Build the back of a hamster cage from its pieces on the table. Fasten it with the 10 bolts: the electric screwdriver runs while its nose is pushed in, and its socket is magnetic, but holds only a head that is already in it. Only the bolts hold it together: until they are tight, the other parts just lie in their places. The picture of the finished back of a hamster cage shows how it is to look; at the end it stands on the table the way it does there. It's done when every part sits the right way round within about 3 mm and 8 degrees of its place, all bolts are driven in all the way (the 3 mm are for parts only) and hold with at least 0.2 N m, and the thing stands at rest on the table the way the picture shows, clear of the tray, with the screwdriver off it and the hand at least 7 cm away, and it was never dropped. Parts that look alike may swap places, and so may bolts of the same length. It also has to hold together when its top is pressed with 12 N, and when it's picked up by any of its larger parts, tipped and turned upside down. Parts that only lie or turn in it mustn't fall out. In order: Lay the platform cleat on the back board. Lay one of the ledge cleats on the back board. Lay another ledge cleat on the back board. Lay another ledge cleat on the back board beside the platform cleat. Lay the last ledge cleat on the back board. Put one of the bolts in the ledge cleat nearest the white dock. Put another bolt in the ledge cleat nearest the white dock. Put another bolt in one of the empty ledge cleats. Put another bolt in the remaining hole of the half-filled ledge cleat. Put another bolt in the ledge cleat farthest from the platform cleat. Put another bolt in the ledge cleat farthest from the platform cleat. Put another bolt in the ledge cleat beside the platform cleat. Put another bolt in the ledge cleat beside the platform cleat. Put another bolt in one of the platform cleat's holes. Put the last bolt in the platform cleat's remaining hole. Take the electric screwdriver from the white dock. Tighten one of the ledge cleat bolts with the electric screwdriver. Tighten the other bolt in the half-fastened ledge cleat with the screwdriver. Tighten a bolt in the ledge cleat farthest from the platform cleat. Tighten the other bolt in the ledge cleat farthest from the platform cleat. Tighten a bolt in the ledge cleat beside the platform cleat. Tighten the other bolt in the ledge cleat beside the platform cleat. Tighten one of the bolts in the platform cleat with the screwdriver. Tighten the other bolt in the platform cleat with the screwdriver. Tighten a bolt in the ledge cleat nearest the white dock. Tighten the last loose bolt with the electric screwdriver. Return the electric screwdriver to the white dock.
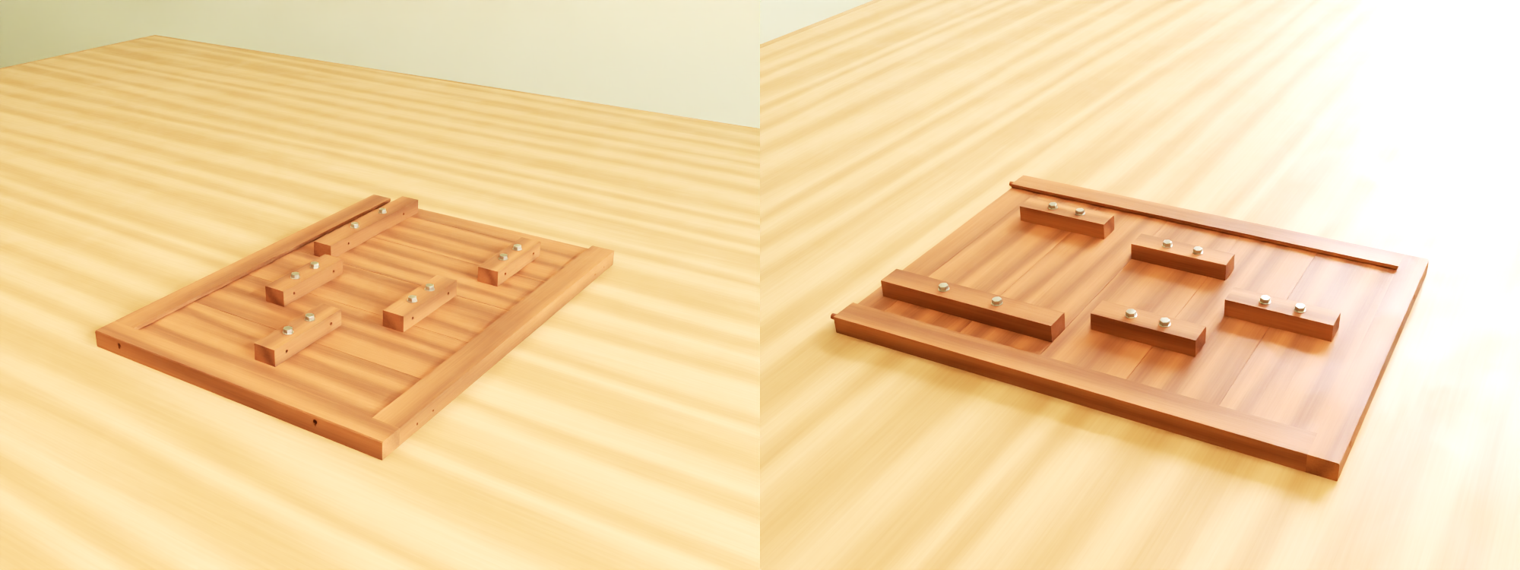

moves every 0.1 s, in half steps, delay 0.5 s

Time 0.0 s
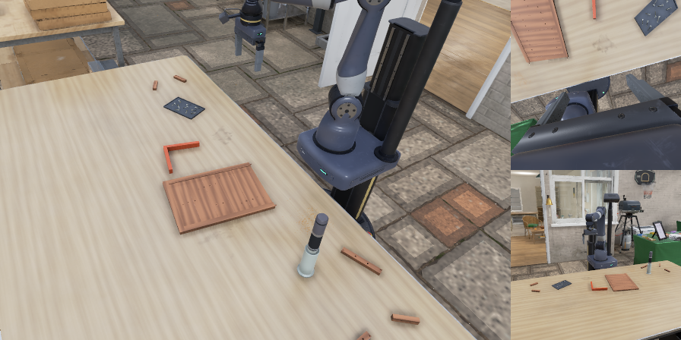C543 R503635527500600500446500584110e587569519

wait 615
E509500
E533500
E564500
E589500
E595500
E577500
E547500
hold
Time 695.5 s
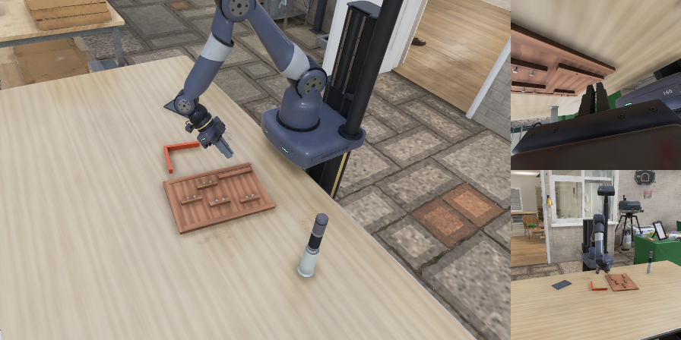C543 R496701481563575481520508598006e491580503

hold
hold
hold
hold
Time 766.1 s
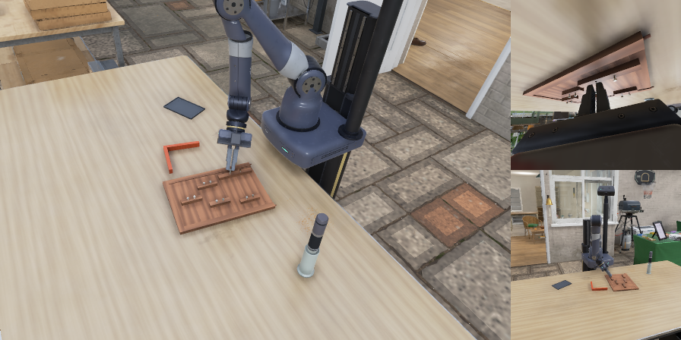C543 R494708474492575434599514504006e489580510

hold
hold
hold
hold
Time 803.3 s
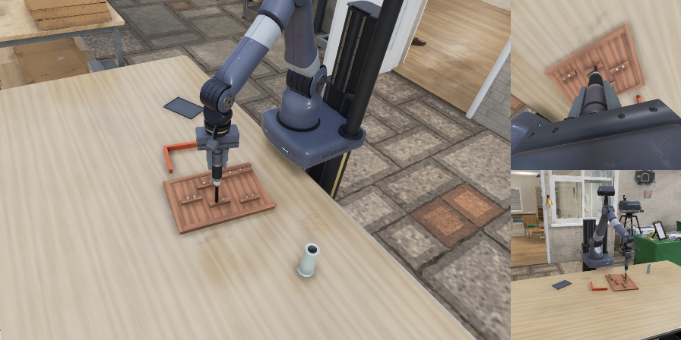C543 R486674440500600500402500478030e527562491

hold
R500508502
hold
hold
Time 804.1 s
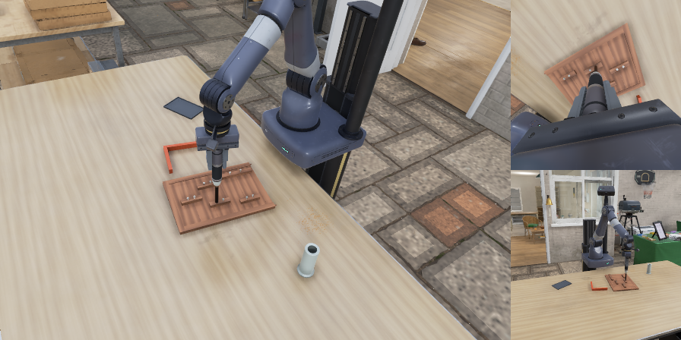C543 R485674440501600500402501478030e526562491

hold
hold
hold
R502510502
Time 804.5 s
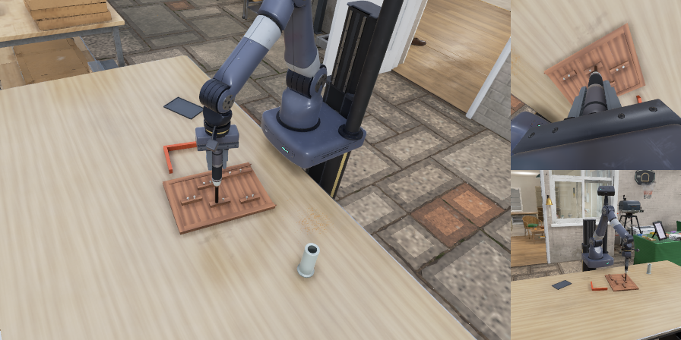C543 R485674440501600500402501478030e526562491

hold
hold
hold
hold
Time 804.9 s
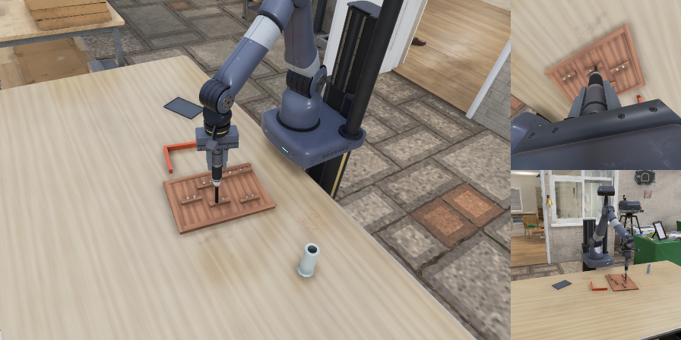C543 R485674440501600500402501478030e526562491

hold
hold
hold
hold
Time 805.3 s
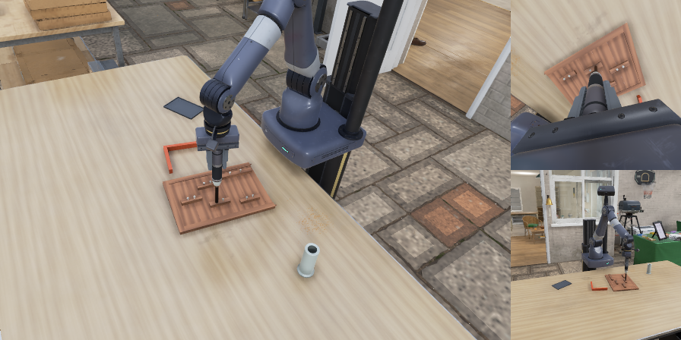C543 R485674440500600500402500478030e526562491

hold
hold
hold
hold
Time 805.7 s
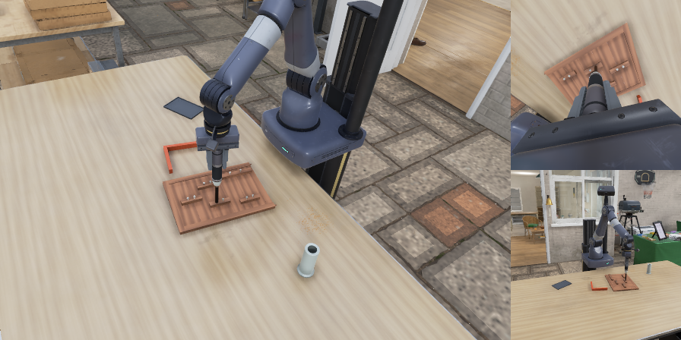C543 R485674440500600500402500478030e526562491

hold
hold
hold
hold
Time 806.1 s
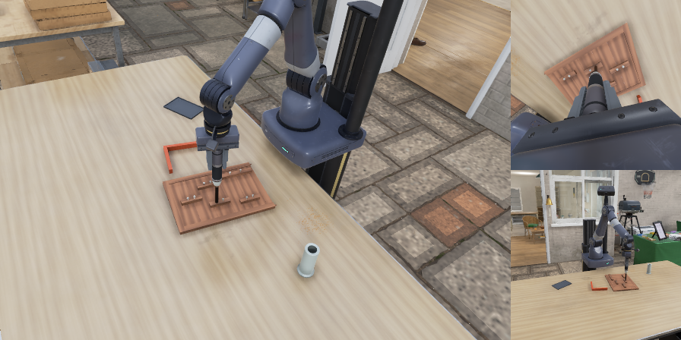C543 R485674440500600500402500478030e526562491

hold
hold
hold
hold
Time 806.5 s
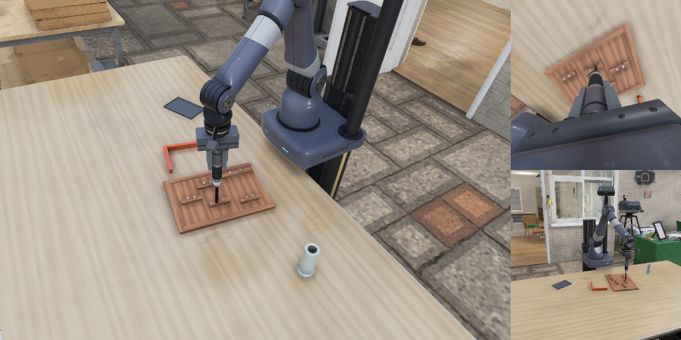C543 R485674440500600500402500478030e526562491

hold
hold
hold
hold
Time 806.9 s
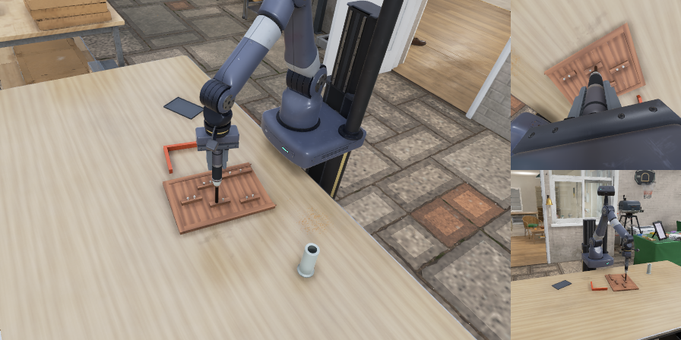C543 R485674440500600500402500478030e526562491

hold
hold
hold
hold
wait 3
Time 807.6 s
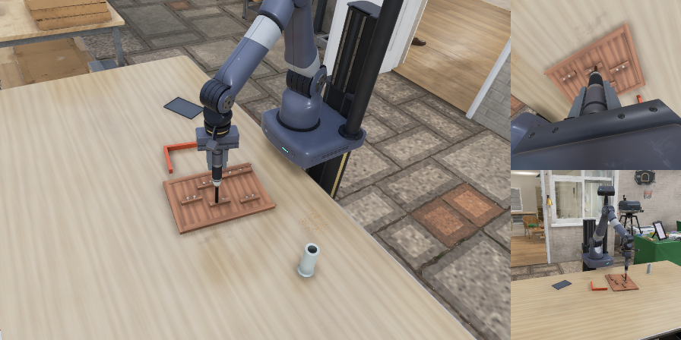C543 R485674440500600500402500478030e526562491

hold
hold
hold
hold
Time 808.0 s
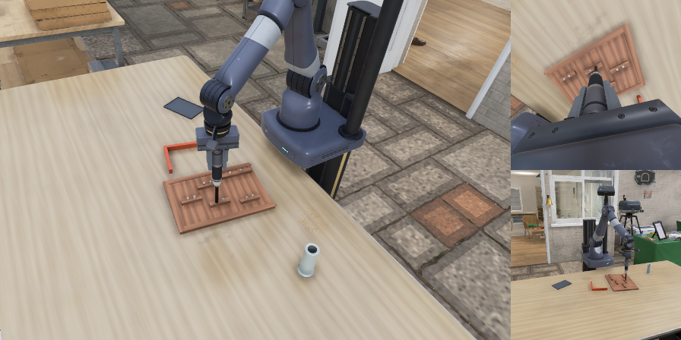C543 R485674440500600500402500478030e526562491

hold
hold
hold
hold
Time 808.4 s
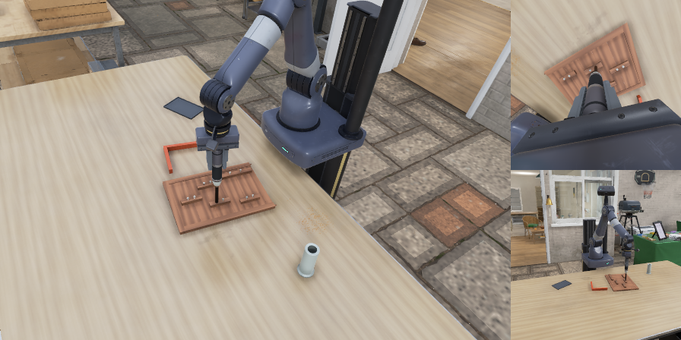C543 R485674440500600500402500478030e526562491

hold
hold
hold
hold
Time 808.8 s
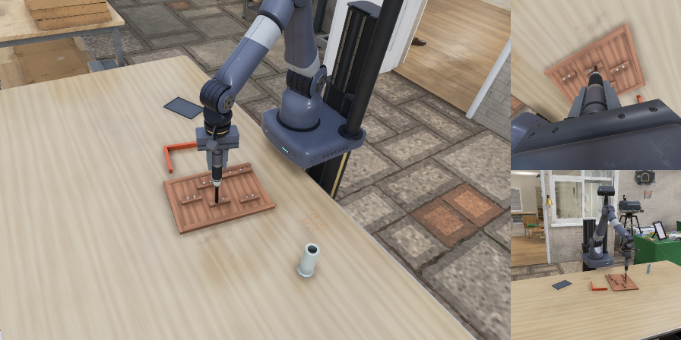C543 R485674440500600500402500478030e526562491

hold
hold
hold
hold
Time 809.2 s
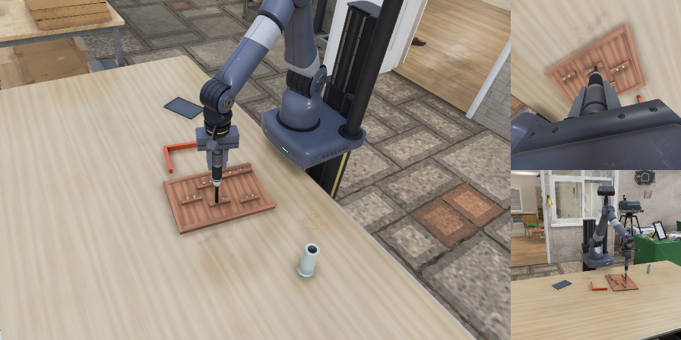C543 R485674440500600500402500478030e526562491

hold
hold
hold
hold
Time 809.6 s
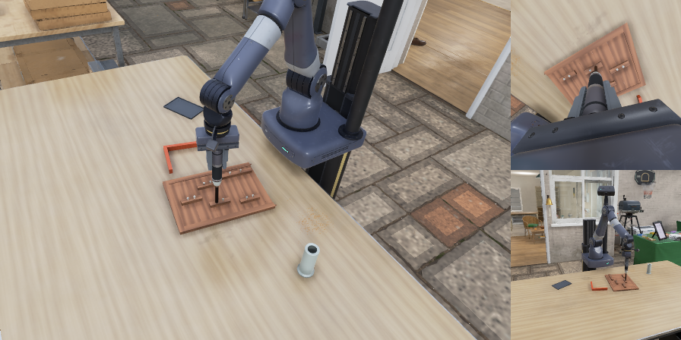C543 R485674440500600500402500478030e526562491

hold
hold
hold
hold
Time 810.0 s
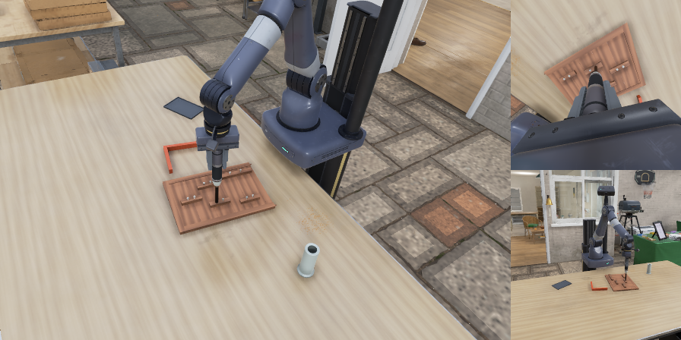C543 R485674440500600500402500478030e526562491

hold
hold
hold
hold
hold
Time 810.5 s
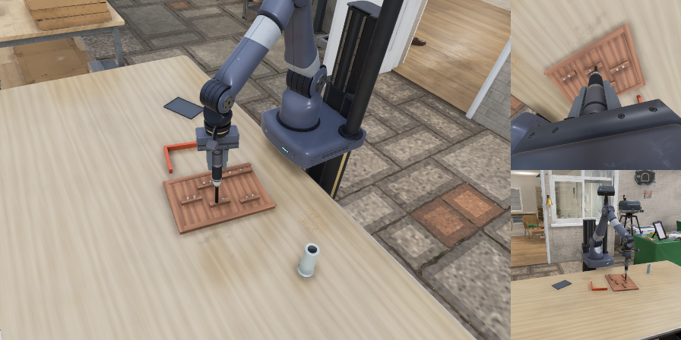C543 R485674440500600500402500478030e526562491

hold
hold
hold
hold
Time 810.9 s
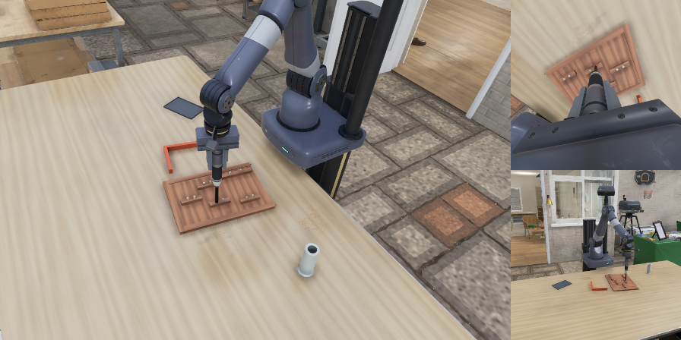C543 R485674440500600500402500478030e526562491

hold
hold
hold
hold
hold
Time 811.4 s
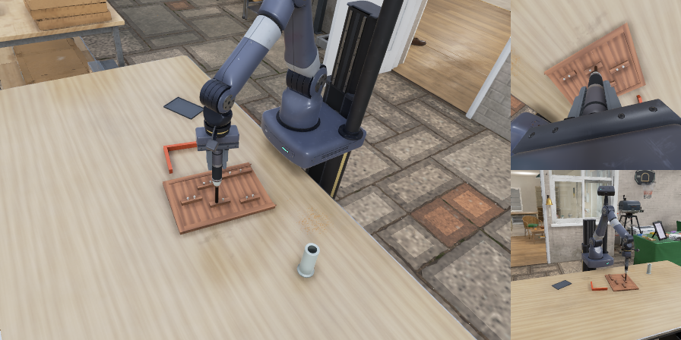C543 R485674440500600500402500478030e526562491

R502508502
R506502501501500504500
R514498500501500510500
R526498501499500520500
R536500501500500528500
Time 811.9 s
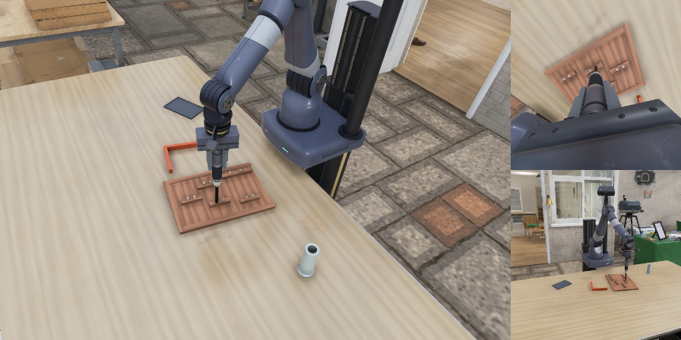C543 R485674440500600500402500478030e526562491

R544504500502500533500
R546510500501500534500
R546512502500500532500
R542512502500500528500
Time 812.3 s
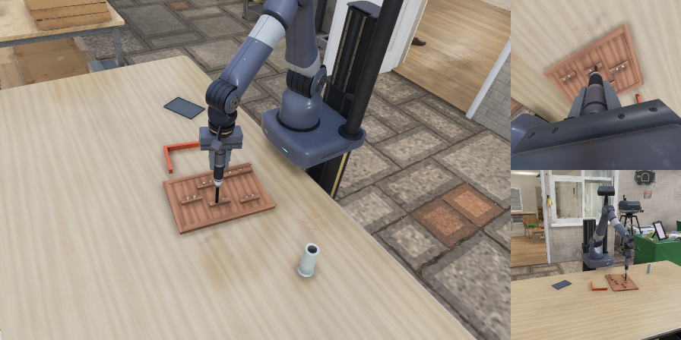C543 R488674440495600500402495479030e528561492

R536510501501500520500
R526506501500500514500
R514498502
R504488503500500498500
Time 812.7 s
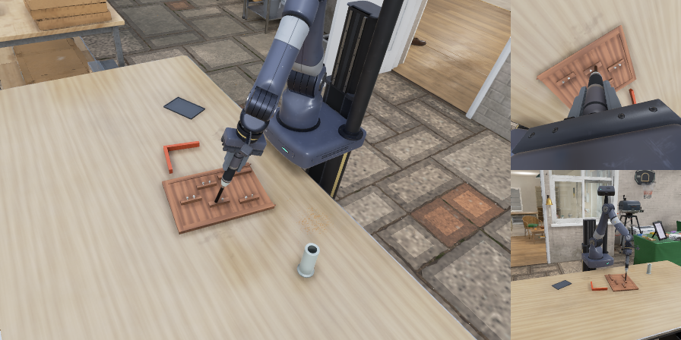C543 R498675440465594501408466479030e540558492

R494476503499500490500
R486470502500500484500
R476468501499500476500
R467474502500500470500
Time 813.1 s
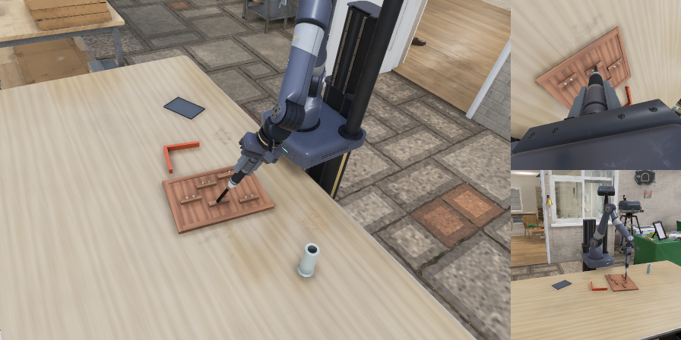C543 R504677440454589501413456478030e544559490

R461480503498500467500
R464486501499500466500
R467490502500500470500
R471496502499500476500
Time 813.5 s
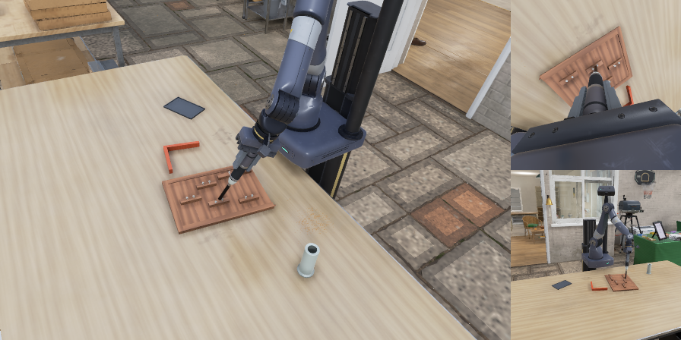C543 R502672440463593501409465478030e543557494

R480498501498500484500
R488498502499500490500
R496498501501500494500
hold
